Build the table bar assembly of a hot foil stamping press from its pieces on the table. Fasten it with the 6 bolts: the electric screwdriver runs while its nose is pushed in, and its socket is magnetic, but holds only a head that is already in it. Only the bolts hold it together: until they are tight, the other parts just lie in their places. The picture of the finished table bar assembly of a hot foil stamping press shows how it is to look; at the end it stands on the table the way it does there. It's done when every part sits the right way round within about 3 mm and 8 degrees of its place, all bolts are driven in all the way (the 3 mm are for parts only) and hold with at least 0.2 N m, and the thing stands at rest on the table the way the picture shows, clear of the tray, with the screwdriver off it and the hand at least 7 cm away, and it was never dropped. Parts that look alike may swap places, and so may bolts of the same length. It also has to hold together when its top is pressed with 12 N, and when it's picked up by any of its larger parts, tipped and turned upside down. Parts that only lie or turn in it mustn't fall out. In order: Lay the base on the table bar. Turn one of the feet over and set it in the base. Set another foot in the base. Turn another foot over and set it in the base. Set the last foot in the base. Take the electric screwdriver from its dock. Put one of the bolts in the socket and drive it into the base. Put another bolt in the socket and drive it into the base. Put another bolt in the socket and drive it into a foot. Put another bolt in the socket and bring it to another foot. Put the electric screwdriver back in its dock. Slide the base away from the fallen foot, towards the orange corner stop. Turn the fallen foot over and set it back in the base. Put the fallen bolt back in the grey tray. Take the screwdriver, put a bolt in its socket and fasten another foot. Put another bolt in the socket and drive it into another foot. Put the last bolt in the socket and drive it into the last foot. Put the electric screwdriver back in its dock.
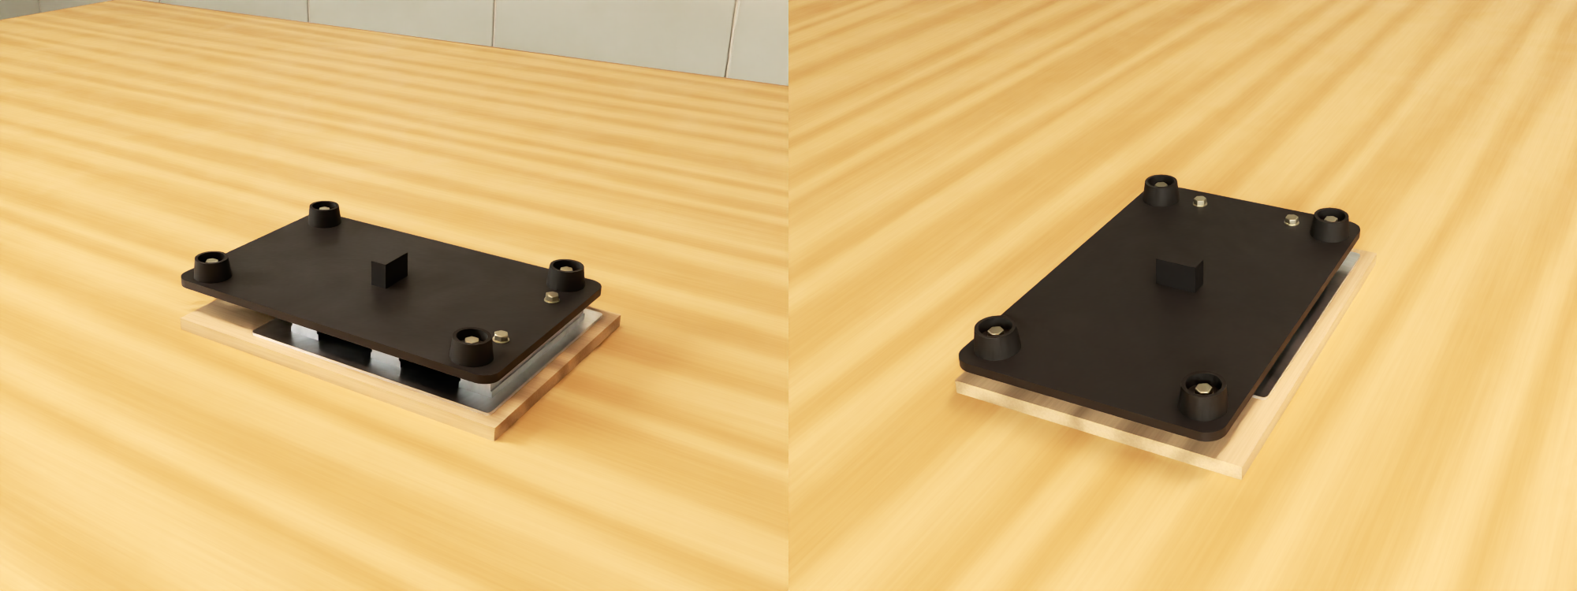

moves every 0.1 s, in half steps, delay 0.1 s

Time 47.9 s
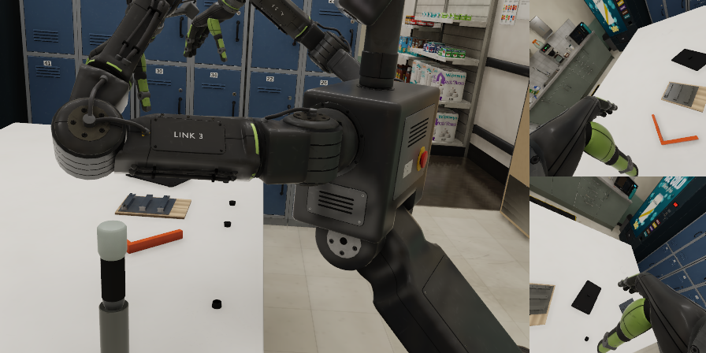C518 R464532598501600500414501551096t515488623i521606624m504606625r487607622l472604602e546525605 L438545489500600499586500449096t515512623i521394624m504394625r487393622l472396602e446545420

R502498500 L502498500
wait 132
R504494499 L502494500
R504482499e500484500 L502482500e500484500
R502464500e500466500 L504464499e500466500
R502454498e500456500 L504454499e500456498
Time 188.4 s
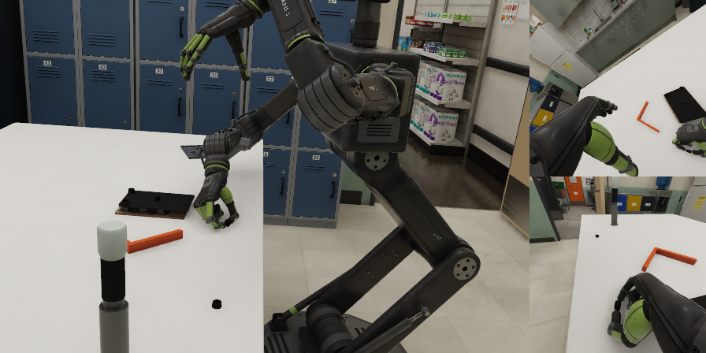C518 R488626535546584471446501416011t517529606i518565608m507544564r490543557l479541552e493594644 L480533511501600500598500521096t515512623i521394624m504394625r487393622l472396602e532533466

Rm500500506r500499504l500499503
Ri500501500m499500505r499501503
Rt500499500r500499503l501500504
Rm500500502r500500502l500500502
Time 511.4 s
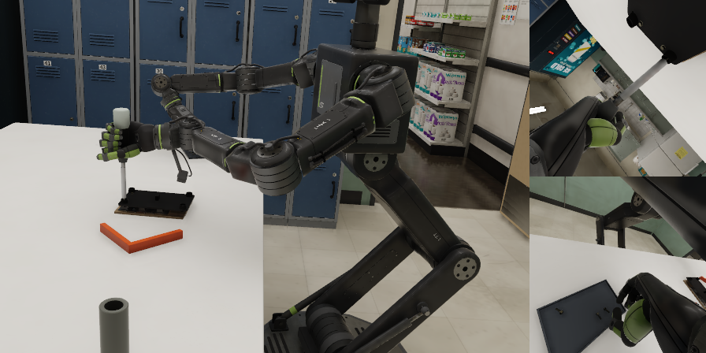C518 R447615677511599513579500439000t517536606i519558608m506544574r490540566l478539559e492560693 L411584536427505432567487427000t535435602i520462568m506463568r491468564l478470562e513574495

L504498501
L503498504m500494489r499489489
L501498504
L498498500
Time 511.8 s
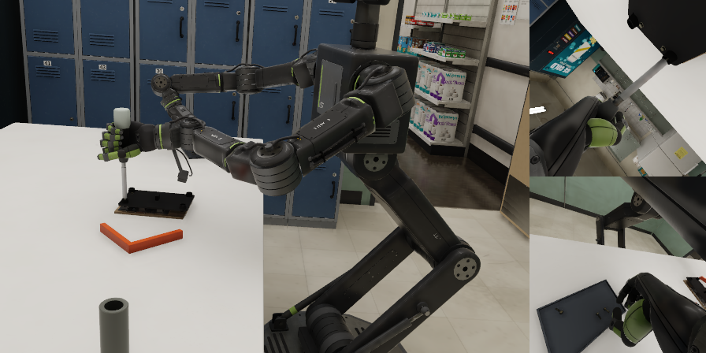C518 R447615677511599513579500439000t517536606i519558608m506544574r490540566l478539559e492560693 L411584536427505432567487427000t535435602i520462568m505463568r491468564l478470562e513574495

L498496498
L499496496
L503496493
L507496493i502493487
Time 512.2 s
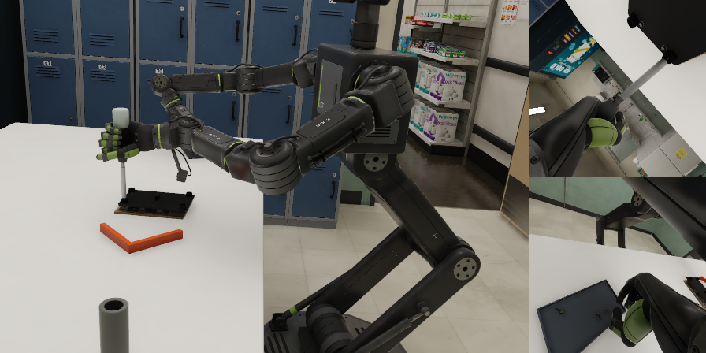C518 R447615677511599513579500439000t517536606i519558608m506544574r490540566l478539559e492560693 L410584536427506432567486427000t535435602i520462568m505463568r491468564l478470562e513574495

L508496497m501494489
L508496499
L504496501
L500498502
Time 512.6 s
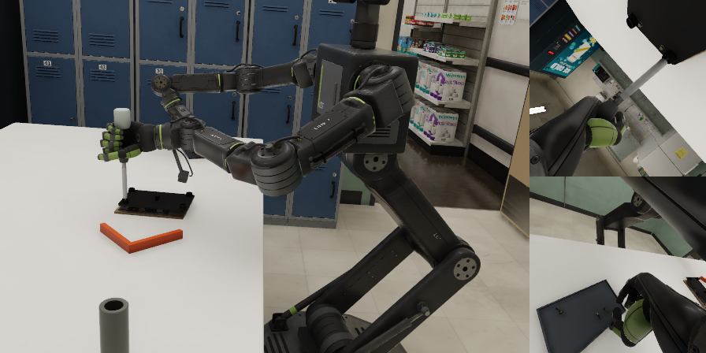C518 R447615677511599513579500439000t517536606i519558608m506544574r490540566l478539559e492560693 L411584536427505432567487427000t535435602i520462568m506463568r491468564l478470562e513574495

hold
hold
Li501493487m500494489l499489486
Lr499489488
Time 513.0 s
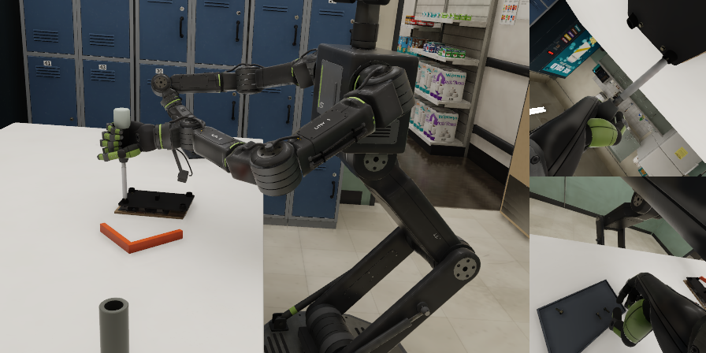C518 R447615677511599513579500439000t517536606i519558608m506544574r490540566l478539559e492560693 L411584536427505432567486427000t535435602i520462568m506463568r491468564l478470562e513574495

hold
L502496498
Le533590548
hold
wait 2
